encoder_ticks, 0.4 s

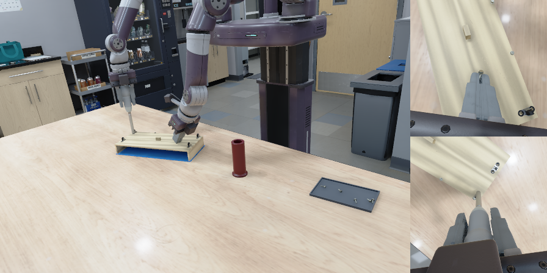R joints 12 41 50 57 1 32 -82, 493 -278 172, 1 1 -100, 93 -36 1, 35. L joints -16 81 12 76 91 35 17, 442 -50 59, 0 -59 -81, -100 1 -1, 2. Torso joints 857. Base. Camera 1031 804 487, -59 -70 -39, -73 67 -10
2184,2510,2613,2698,2062,2407,1113,35,1871,2973,2188,2914,3088,2442,2240,2,857,0,0,2048

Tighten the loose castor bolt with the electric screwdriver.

2185,2522,2604,2700,2066,2402,1515,0,1869,2977,2187,2912,3086,2440,2243,0,857,0,0,2048
